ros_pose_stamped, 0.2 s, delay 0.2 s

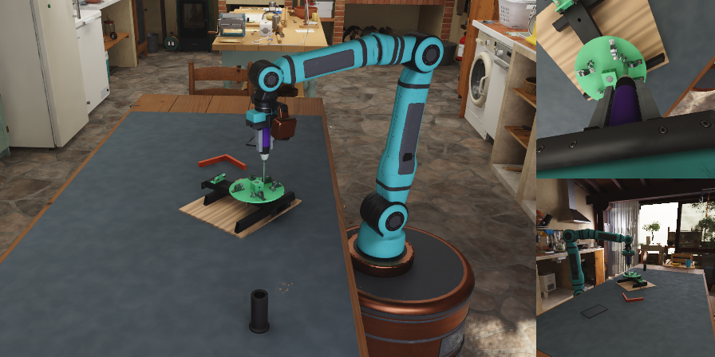R 491 215 214, 1 0 -100, -77 -64 -1, 29. Base. Camera 379 1782 846, 6 -90 -43, -100 -7 1
pose: {position: {x: 0.4912, y: 0.2150, z: 0.2144}, orientation: {x: -0.906, y: 0.423, z: -0.002, w: 0.003}}
gripper: {position: 0.0295}
base: {forward: 0.0000, left: 0.0000, turn_left: 0.000}

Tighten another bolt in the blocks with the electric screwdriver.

pose: {position: {x: 0.4915, y: 0.2147, z: 0.2097}, orientation: {x: -0.906, y: 0.423, z: 0.000, w: 0.002}}
gripper: {position: 0.0003}
